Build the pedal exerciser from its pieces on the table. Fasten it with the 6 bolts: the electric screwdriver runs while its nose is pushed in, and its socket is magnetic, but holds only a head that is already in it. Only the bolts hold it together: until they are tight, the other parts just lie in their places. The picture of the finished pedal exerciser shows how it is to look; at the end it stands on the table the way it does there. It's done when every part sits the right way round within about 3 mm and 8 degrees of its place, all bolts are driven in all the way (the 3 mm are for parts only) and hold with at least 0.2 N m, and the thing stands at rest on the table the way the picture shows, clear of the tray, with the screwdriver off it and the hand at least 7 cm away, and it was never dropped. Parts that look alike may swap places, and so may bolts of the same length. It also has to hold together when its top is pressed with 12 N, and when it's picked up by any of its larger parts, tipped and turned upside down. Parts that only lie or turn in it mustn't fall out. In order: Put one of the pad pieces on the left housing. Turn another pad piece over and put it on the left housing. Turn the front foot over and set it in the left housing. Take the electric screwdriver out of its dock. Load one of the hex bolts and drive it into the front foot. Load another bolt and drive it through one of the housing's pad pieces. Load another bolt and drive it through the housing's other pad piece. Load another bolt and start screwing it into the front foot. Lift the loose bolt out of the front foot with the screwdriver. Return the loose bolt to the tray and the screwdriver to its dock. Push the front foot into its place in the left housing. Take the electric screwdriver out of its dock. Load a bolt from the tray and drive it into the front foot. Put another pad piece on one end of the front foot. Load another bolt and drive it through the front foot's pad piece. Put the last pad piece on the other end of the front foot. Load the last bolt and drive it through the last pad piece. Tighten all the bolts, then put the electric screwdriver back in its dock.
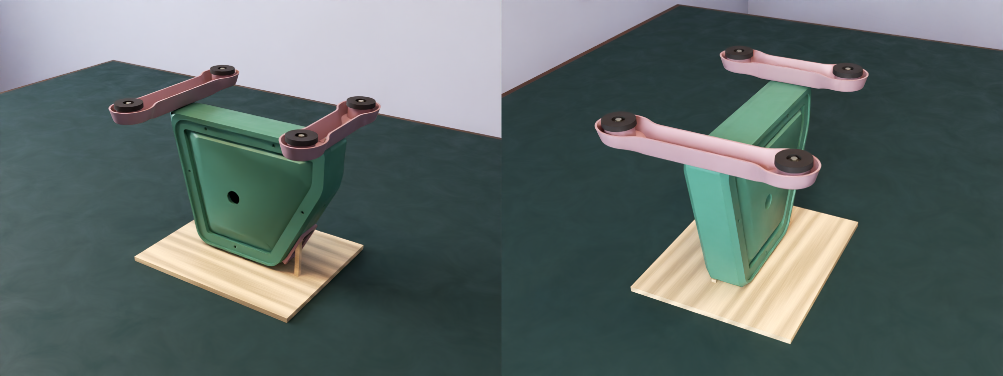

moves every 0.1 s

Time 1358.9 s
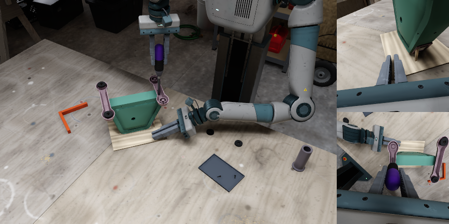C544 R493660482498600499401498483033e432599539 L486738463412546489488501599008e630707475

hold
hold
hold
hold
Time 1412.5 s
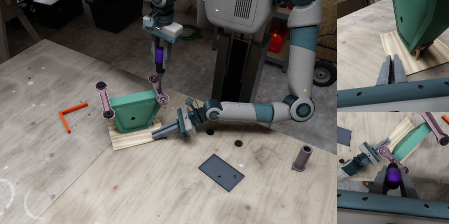C544 R495661480494600506418492557033e436595533 L486738463412546489488501599008e630707475

R499505499497499500500
R497501500496499498500
R495499502495500497500
R495498503494500496500
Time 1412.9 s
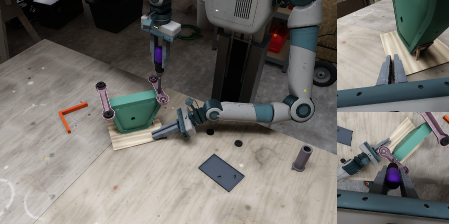C544 R494660481497600504418495557033e435596535 L486738463412546489488501599008e630707475

R496499502495500496500
hold
hold
hold
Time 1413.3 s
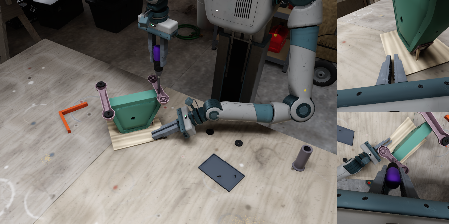C544 R493660482499600503418498557033e433597538 L486738463412546489488501599008e630707475

hold
hold
hold
hold
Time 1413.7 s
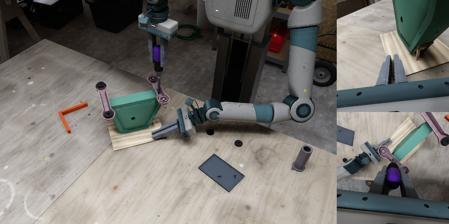C544 R493660482499600503418498557033e433597538 L486738463412546489488501599008e630707475

hold
hold
hold
hold
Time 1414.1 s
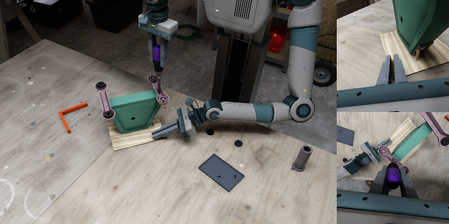C544 R493660482499600503418498557033e432597539 L486738463412546489488501599008e630707475

hold
hold
hold
hold
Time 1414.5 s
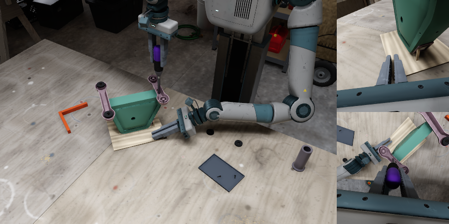C544 R493660482499600503418498557033e432597539 L486738463412546489488501599008e630707475

R500501499497500500500
hold
hold
hold
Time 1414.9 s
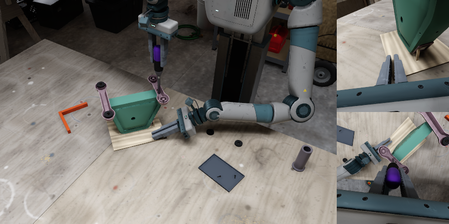C544 R493660482499600503418498557033e432597539 L486738463412546489488501599008e630707475

hold
hold
hold
hold
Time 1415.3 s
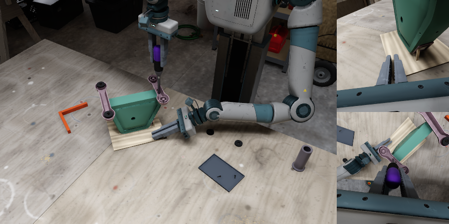C544 R493660482499600502418498557033e432597539 L486738463412546489488501599008e630707475

hold
hold
hold
hold
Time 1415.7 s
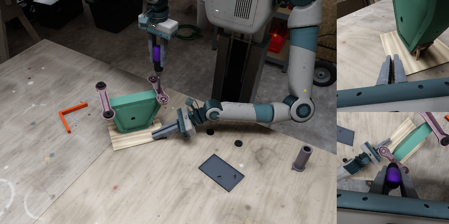C544 R493660482499600502418498557033e432597539 L486738463412546489488501599008e630707475

hold
R500502499498500498500
R498501498499500495500
R496501496500500492500
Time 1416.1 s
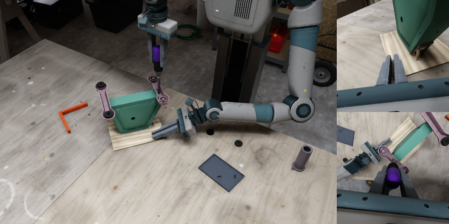C544 R493660481500600503418499557033e432597539 L486738463412546489488501599008e630707475

R494502496
R494503496
R496506497
R498508498e496504506
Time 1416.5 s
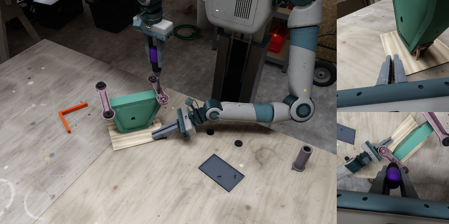C544 R491660481505600505418501557033e431599540 L486738463412546489488501599008e630707475

R499510498
R499509498
R499508498
hold
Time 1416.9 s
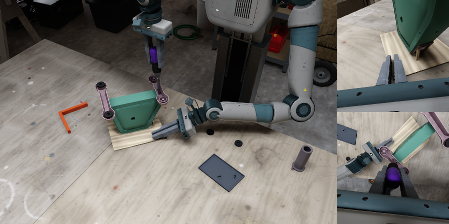C544 R491661481506600501417504556033e430599542 L486738463412546489488501599008e630707475

hold
hold
hold
R500506498
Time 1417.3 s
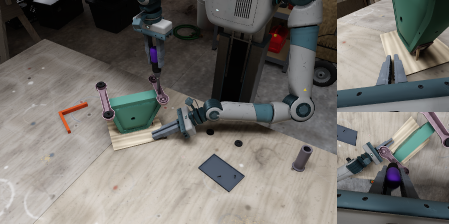C544 R491661481506600501418504557033e430599542 L486738463412546489488501599008e630707475

R501503499501500502500
R503499500500500504500
R505497500500500506500
R506497500499500506500
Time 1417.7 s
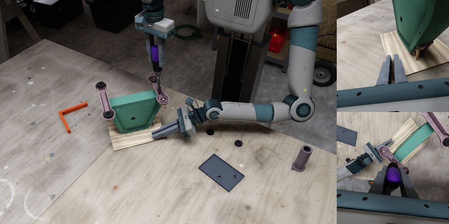C544 R492660482503600500418503557033e430598542 L486738463412546489488501599008e630707475

R504499500
hold
hold
hold
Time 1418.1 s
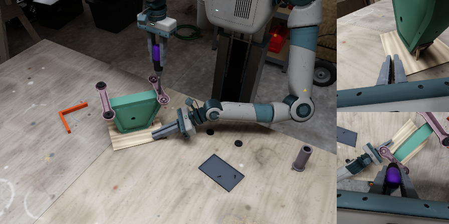C544 R493660482501600498418502557033e431597541 L486738463412546489488500599008e630707475

hold
hold
hold
hold
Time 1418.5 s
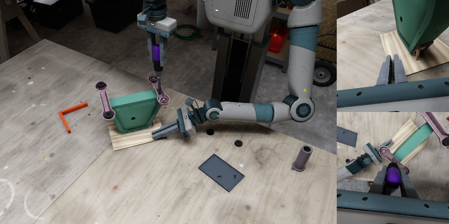C544 R493660482501600498418502557033e431597541 L486738463412546489488500599008e630707475

hold
hold
hold
hold
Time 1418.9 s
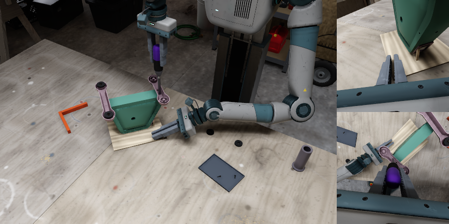C544 R493660482502600498418502557033e431597541 L486738463412546489488500599008e630707475

hold
hold
hold
hold
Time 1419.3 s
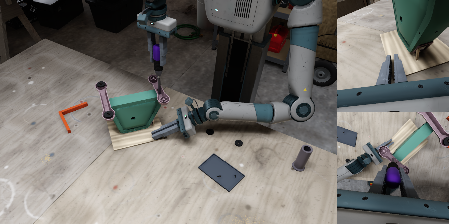C544 R493660482501600498418502557033e431597541 L486738463412546489488500599008e630707475

hold
hold
hold
hold
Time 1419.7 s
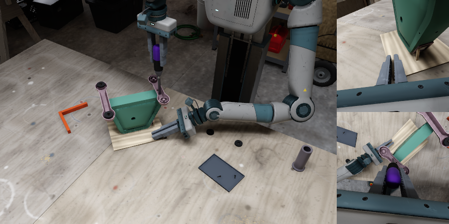C544 R493660482501600498418502557033e431597541 L486738463412546489488500599008e630707475

hold
hold
hold
hold
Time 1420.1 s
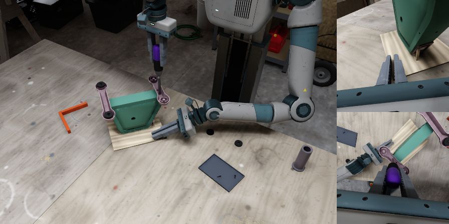C544 R493660482502600498418502557033e431597541 L486738463412546489488500599008e630707475

hold
hold
hold
hold
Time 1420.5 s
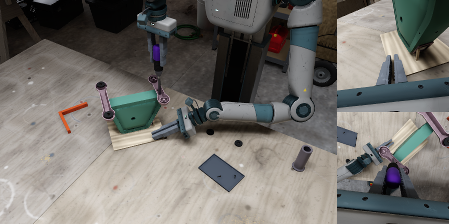C544 R493660482502600498418502557033e431597541 L486738463412546489488500599008e630707475

hold
hold
hold
hold
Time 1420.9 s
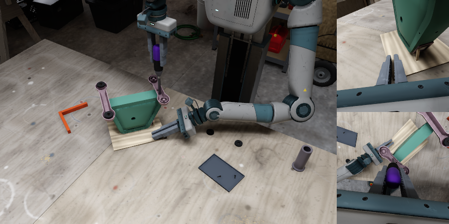C544 R493660482502600498418502557033e431597541 L486738463412546489488500599008e630707475

R500501500499500503500
R500501502496500503500
R500501504495500503500
R500502506
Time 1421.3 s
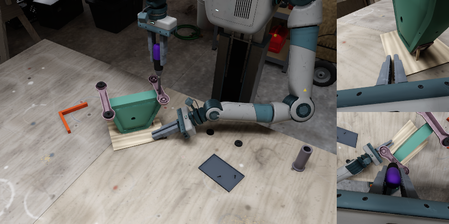C544 R493660483501600495418503557033e430597543 L486738463412546489488501599008e630707475

R500503504497500502500
R500506501
R500508500
R501510499
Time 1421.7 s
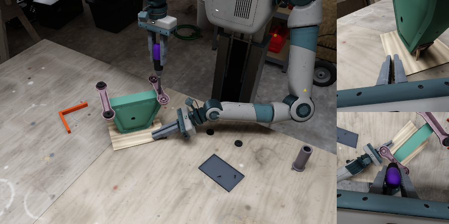C544 R493661484501600493418505557033e429598544 L486738463412546489488501599008e630707475

R500509499
hold
R500508498
R500509498
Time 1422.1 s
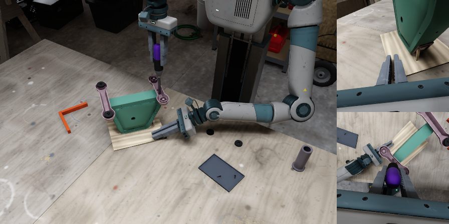C544 R493661484500600493418504557033e429598544 L486738463412546489488501599008e630707475

R500508499
hold
R500505497502500501500
R500501495504500501500
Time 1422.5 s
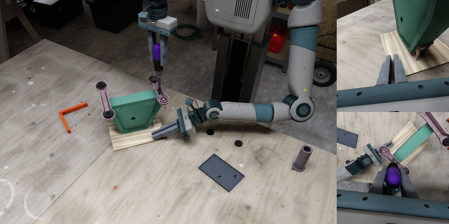C544 R493661484500600493418504557033e429598544 L486738463412546489488501599008e630707475

R500498493506500501500
R501496492506500501500
R501497493505500501500
R501499495504500501500
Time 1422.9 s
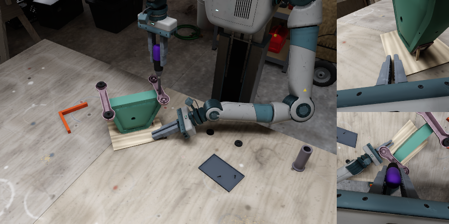C544 R493660482501600497418502557033e431597541 L486738463412546489488501599008e630707475

hold
R500502499
R500501500
R500501500
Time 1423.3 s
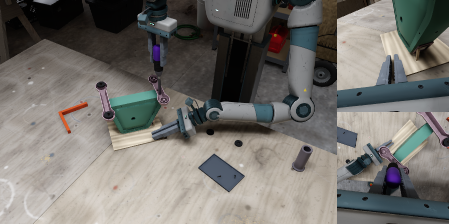C544 R493660482501600498418502557033e431597541 L486738463412546489488500599008e630707475

hold
hold
hold
hold
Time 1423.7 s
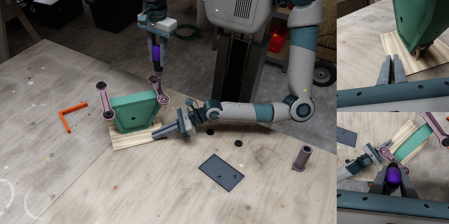C544 R493660482501600498418502557033e431597541 L486738462412546489488500599008e630707475

hold
hold
hold
hold
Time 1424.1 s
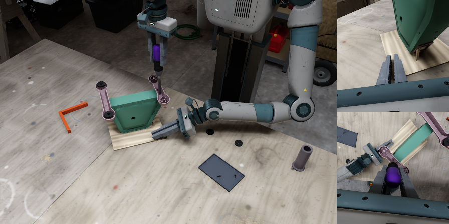C544 R493660482501600498418502557033e431597541 L486738462412546489488500599008e630707475

hold
hold
hold
hold
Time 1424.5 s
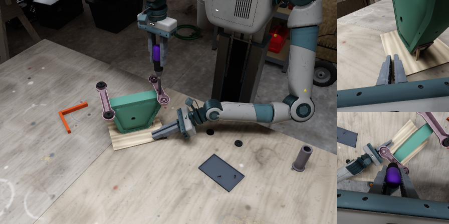C544 R493660482501600498418502557033e431597541 L486738462412546489488500599008e630707475

hold
hold
hold
hold
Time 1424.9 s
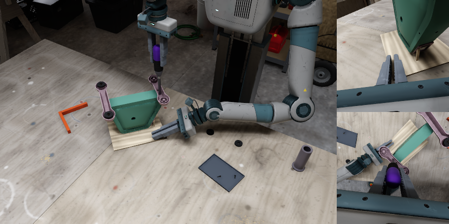C544 R493660482501600498418502557033e431597541 L486738462412546489488500599008e630707475

hold
hold
hold
hold
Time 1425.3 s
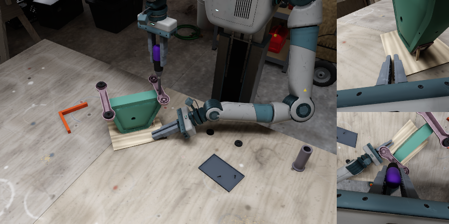C544 R493660482501600498418502557033e431597541 L486738462412546489488500599008e630707475

hold
hold
hold
hold
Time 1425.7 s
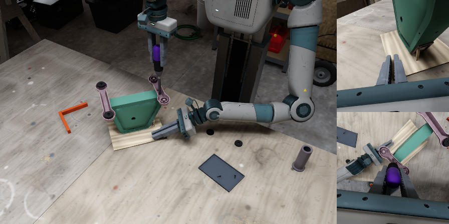C544 R493660482501600498418502557033e431597541 L486738462412546489488500599008e630707475

hold
hold
hold
hold
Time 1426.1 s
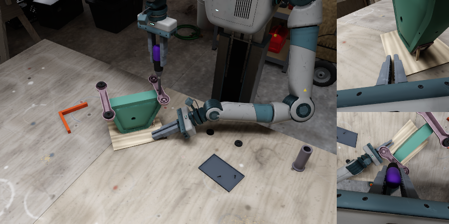C544 R493660482501600498418502557033e431597541 L486738462412546489488500599008e630707475

R500501500500500502500
R501501502496500503500
R501501504495500503500
R500502506
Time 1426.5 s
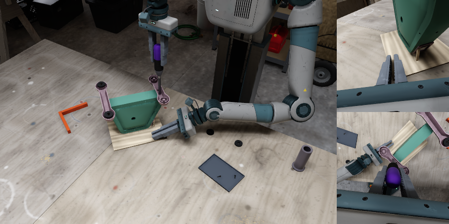C544 R493660483500600495418503557033e430597542 L486738462412546489488501599008e630707475

R499504504
R499506502e499499502
R500509500
R500510499
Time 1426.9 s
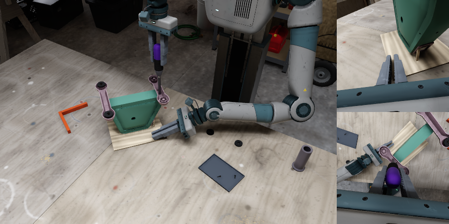C544 R493661484500600493418504557033e429597544 L486738462412546489488501599008e630707475

hold
hold
R500507499
hold
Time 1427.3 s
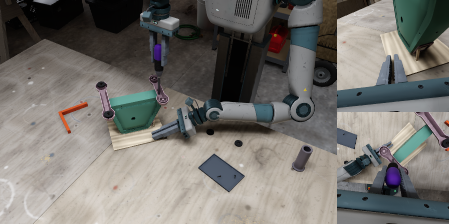C544 R494661484497600493417502556033e430597543 L486738463412546489488501599008e630707475

R499507499
hold
R499503498502501497500
R498499496504501497500
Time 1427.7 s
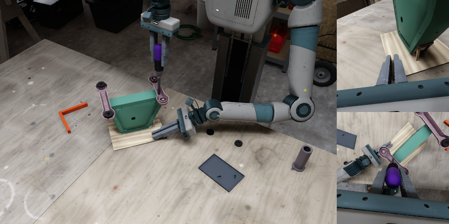C544 R494661484497600493418501557033e430597542 L486738463412546489488501599008e630707475

R499496494506500497500
R499495493507500497500
R500497494506500497500
hold
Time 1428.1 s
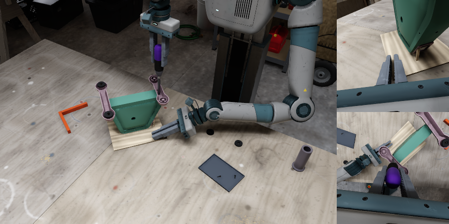C544 R494660482498600498418499557033e432596540 L486738463412546489488501599008e630707475

hold
hold
hold
hold
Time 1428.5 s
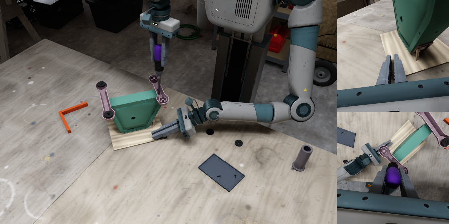C544 R494660482497600498418499557033e432596539 L486738462412546489488501599008e630707475

hold
R498499498
hold
hold
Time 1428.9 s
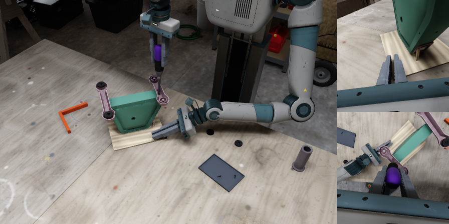C544 R494660482498600498418499557033e432596539 L486738462412546489488500599008e630707475

hold
hold
hold
hold
